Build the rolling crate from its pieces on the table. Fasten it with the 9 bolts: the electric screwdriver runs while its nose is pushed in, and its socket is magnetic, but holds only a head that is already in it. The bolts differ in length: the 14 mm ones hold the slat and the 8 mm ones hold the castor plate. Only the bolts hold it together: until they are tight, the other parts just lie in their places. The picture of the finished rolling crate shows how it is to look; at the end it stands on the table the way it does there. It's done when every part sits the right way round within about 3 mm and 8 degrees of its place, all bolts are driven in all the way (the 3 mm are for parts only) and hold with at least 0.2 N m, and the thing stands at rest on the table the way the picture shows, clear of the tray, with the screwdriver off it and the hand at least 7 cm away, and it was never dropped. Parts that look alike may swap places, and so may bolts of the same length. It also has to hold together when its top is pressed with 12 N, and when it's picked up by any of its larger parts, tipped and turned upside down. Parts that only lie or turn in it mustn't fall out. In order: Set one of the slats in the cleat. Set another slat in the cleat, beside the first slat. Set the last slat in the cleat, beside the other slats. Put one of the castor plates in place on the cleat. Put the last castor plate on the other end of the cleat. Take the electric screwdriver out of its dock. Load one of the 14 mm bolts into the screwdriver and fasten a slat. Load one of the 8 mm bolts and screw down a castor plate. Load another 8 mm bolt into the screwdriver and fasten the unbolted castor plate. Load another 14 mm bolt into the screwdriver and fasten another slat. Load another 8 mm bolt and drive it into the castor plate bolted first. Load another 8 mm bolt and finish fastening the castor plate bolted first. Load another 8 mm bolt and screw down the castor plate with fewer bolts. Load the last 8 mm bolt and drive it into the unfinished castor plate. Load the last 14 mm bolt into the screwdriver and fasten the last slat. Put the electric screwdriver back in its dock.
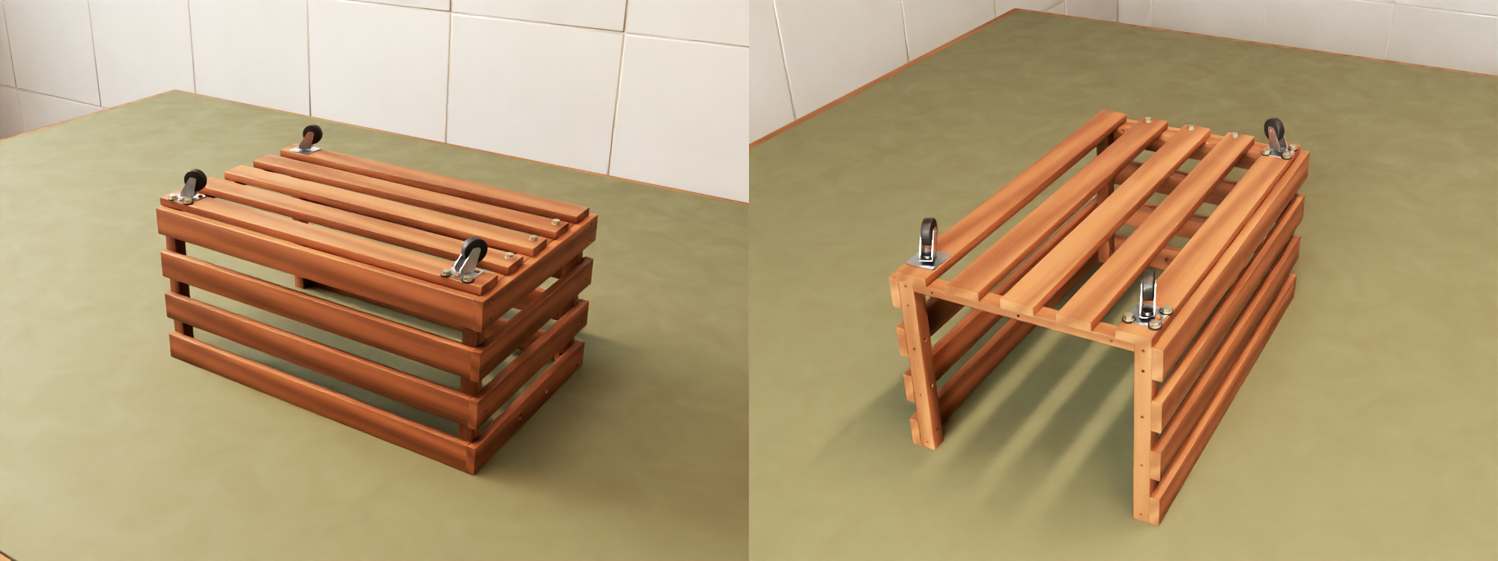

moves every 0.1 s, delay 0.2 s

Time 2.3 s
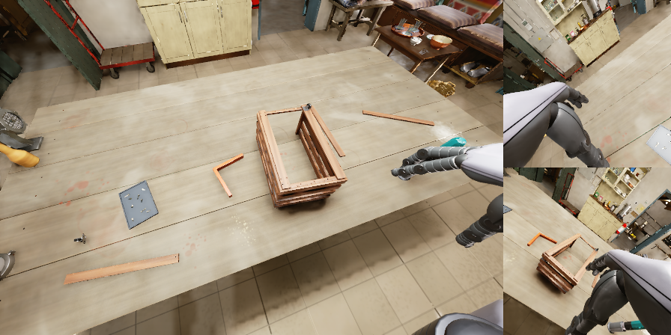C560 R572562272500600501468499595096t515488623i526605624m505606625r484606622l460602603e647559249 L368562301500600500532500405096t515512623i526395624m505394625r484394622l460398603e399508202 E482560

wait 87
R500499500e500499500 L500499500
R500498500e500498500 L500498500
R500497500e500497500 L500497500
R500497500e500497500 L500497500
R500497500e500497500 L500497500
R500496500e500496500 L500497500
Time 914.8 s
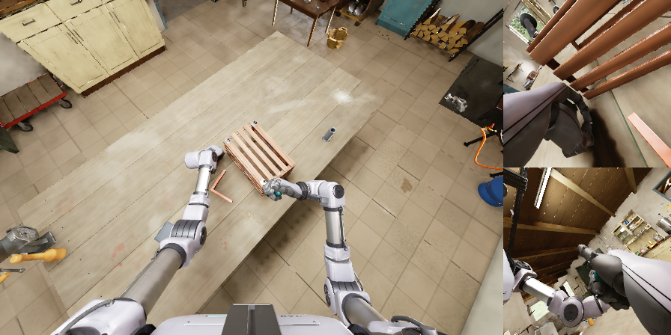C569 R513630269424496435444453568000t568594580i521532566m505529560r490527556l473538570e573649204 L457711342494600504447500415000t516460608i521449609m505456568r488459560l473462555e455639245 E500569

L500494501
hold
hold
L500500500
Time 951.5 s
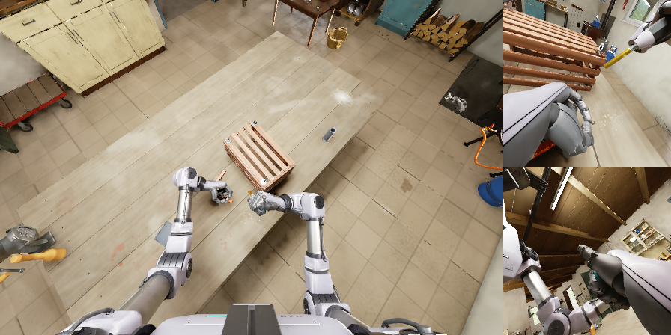C569 R501640258424496435450439562000t568594580i521532566m505529560r490527556l473538570e556649195 L477695282543559431427478435000t515460608i521449610m505456568r488459560l473461555e444648221 E500569

R496522493503496500500 L529504508493488502500
R498514496 L519497502496492501500
R500505499502499500500 L511492498
L505492497500499500500
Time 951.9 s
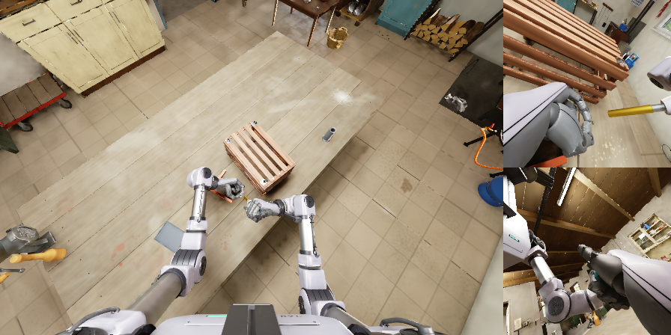C569 R499651253428498430447436556000t568594580i521532566m505529560r490527556l473538570e553649197 L492698288557550435443466425000t515460608i521449610m505456568r488459560l473461555e454647223 E500569

R501500500 L503495498
L501497499
hold
hold
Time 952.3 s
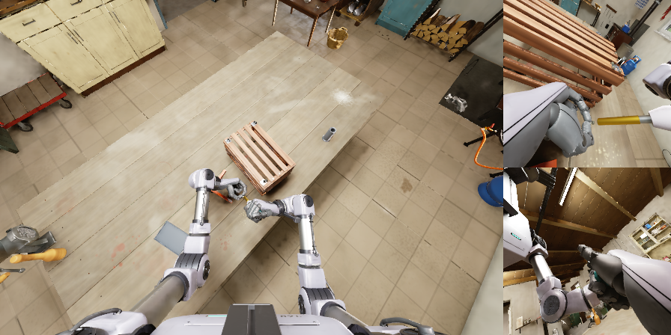C569 R499652253429498430447436555000t568594580i521532566m505529560r490527556l473538570e553649197 L494695287558550436445466424000t515460608i521449610m505456568r488459560l473461555e457648221 E500569

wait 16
L501499500
L502498500
L502497500
L501497500
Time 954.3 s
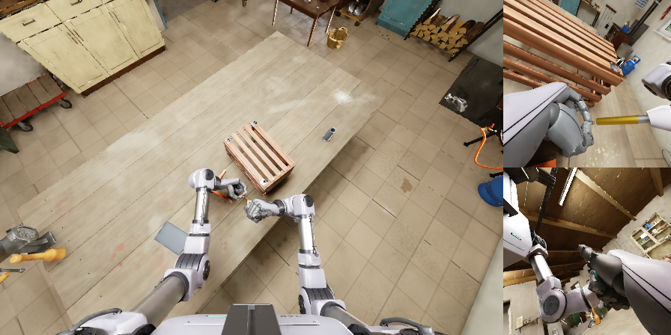C569 R499652253429498430447436555000t568594580i521532566m505529560r490527556l473538570e553649197 L494694287558550436445466424000t515460608i521449610m505456568r488459560l473461555e458648221 E500569

L501498499
L502498499
hold
L501499500
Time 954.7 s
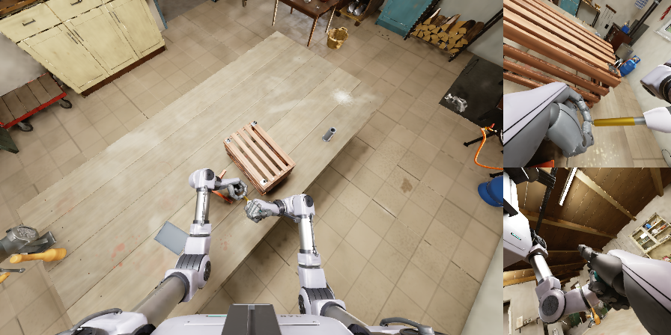C569 R499652253429498430447436555000t568594580i521532566m505529560r490527556l473538570e553649197 L495693287558550436445466424000t515460608i521449610m505456568r488459560l473461555e458648220 E500569

L500499500i500503498
L500498500
hold
R500500501 L501499500
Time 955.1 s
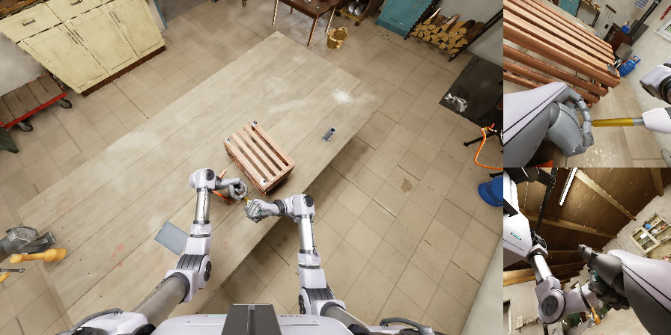C569 R499652253429498430447436555000t568594580i521532566m505529560r490527556l473538570e553649197 L495693287558550436445466424000t515460608i521449610m505456568r488459560l473461555e459648220 E500569

R499499502499503502500 L501499500501497498500
R498498503498507504500 L500499499503493496500
R498498502497509505500 L499500498503491495500
R498497502497509506500 L499499498503491495500t502498500
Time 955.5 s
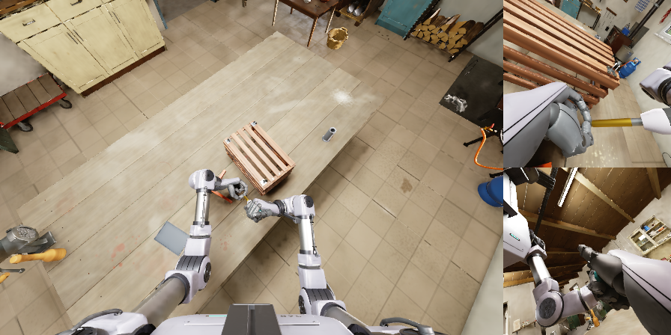C569 R499652254427496432450435558000t568594580i521532566m505529560r490527556l473538570e553649197 L495693287561550438447468422000t515460608i521449610m505456568r488459560l473461555e459648219 E500569

R498497503497509506500 L499499499504490494500
R498498502497509505500 L499500498504490494500
R498498502497509505500 L499501498503491495500
R499497503497509505500 L500500499503491495500
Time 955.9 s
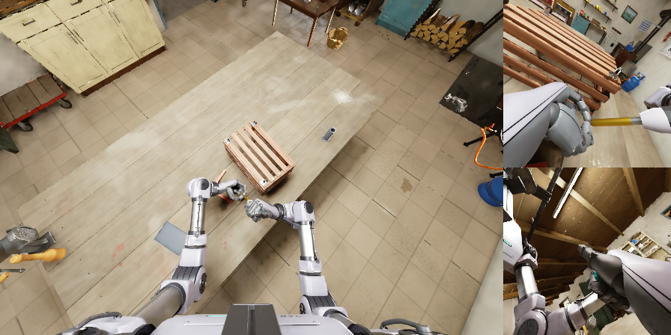C569 R498650255419487443464435567000t568594580i521532566m505529560r490527556l473538570e553649192 L495692287572547450456476414000t515460608i521449610m505456568r488459560l473461555e455649211 E500569

R498497504497509506500 L499500500504491494500
R498497503497509506500 L499500499504490494500
R498498503497509505500 L499500499503490495500
R499498503497509505500 L500500499503491495500
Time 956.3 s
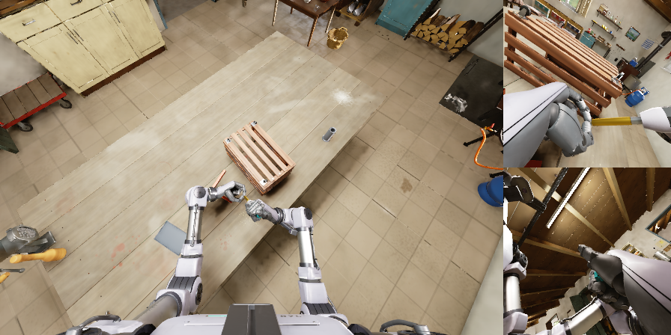C569 R497649257413478456479436574000t568594580i521532566m505529560r490527556l473538570e552648188 L495692287582544462466484407000t515460608i521449610m505456568r488459560l473461555e453650204 E500569

R499498503497509505500 L500500499503491495500
R499497503497508505500 L499500499504491495500
R499498502498505504500 L500500498503494496500
hold
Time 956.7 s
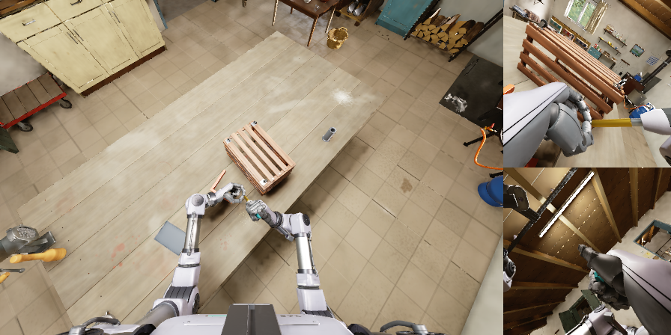C569 R496648258410469469494438579000t568594580i521532566m505529560r490527556l473538570e551647184 L495692287589539476478490403000t515460608i521449610m505456568r488459560l473461555e451650198 E500569

L501499500
L501499500
L501500500
L500502501
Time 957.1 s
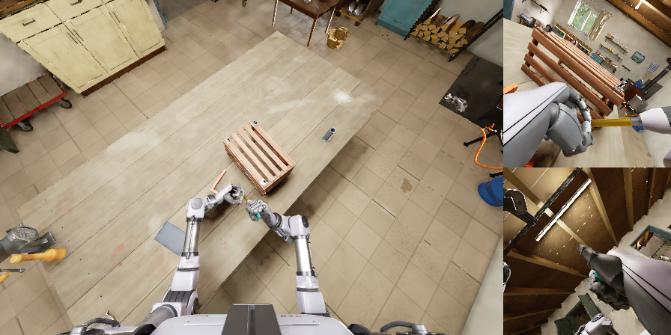C569 R496647259410467472498440580000t568594580i521532566m505529560r490527556l473538570e550647182 L496692287591537480481493402000t515460608i521448610m505456568r488459560l473461555e451650195 E500569

L499503502
L498504503
L498505503
R500499500 L497506504
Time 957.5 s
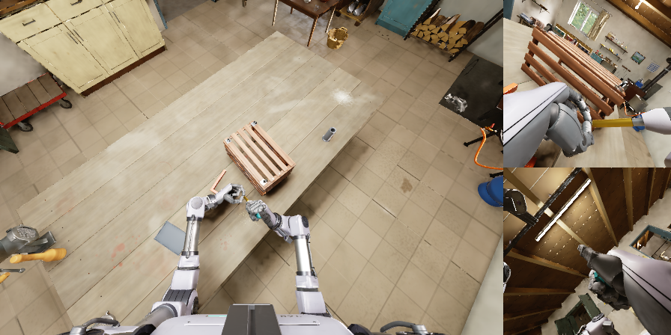C569 R496647259410466472498440580000t568594580i521532566m505529560r490527556l473538570e550647182 L495693287591537480481493402000t516460608i521449610m505456568r488459560l473461555e451650196 E500569

hold
L499502502
R500499500500500499500
hold
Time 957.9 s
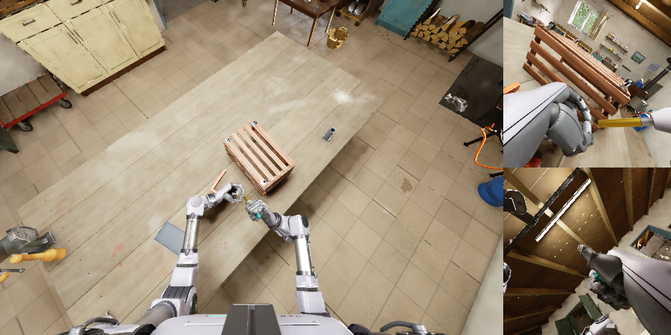C569 R496647259410466472498440580000t568594580i521532566m505529560r490527556l473538570e550647182 L495695289591537480481493402000t516460608i521449610m505456568r488459560l473461555e450650198 E500569

hold
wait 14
L500499499
L501497498
L501496497
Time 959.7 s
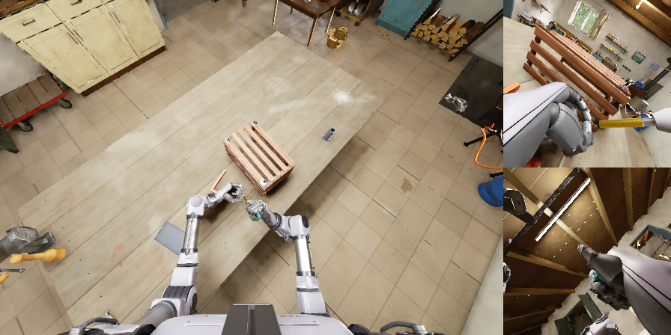C569 R496647259410467472498440580000t568594580i521532566m505529560r490527556l473538570e550647182 L495695289591537480481493402000t516460608i521449610m505456568r488459560l473461555e450650198 E500569

L501496497
hold
hold
L500499500
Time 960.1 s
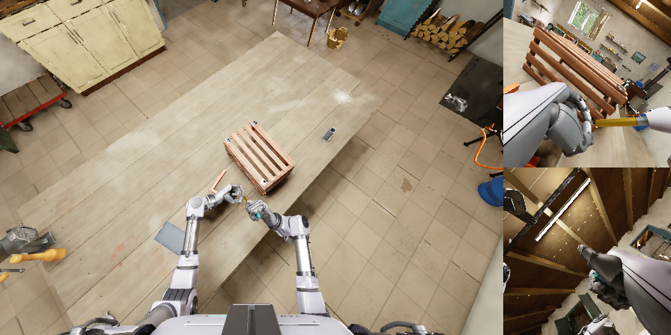C569 R496647259410467472498440580000t568594580i521532566m505529560r490527556l473538570e550647182 L495694287591537480481493402000t516460608i521449610m505456568r488459560l473461555e450650196 E500569

hold
Li500504497
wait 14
L501500500
R500499500 L501499499
L501499499
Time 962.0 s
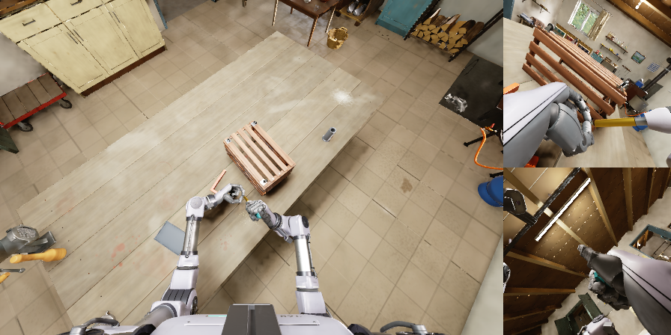C569 R496647259410467472498440580000t568594580i521532566m505529560r490527556l473538570e550647182 L495693287591537480481493402000t516460608i521449610m505456568r488459560l473461555e450650196 E500569

L501498499
L501498499
hold
L501498499
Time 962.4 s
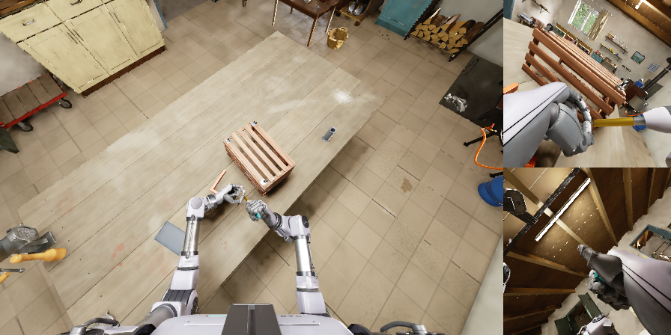C569 R496647259410467472498440580000t568594580i521532566m505529560r490527556l473538570e550647182 L495693287591537480481493402000t516460608i521449610m505456568r488459560l473461555e451650196 E500569

R500500499501499499500 L501498499499501501500
R501501498502495497500 L501499500498505503500
R501502498504492495500 L501498501497508505500
R501502498504491494500 L501498502497509505500
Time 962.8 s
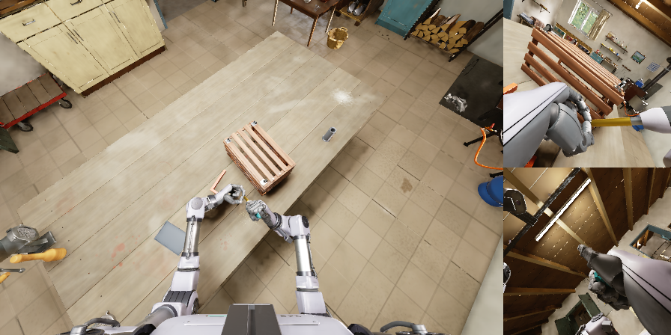C569 R496647259410467472497440580000t568594580i521532566m505529560r490527556l473538570e550647182 L496692286590537479481492402000t516460608i521449610m505456568r488459560l473461555e451650195 E500569

R501503497504491495500 L500499502496510505500
R501503497504491495500 L500500501496509506500
R502502498504490494500 L500499502497509506500
R502502497504490494500 L501499501497510505500
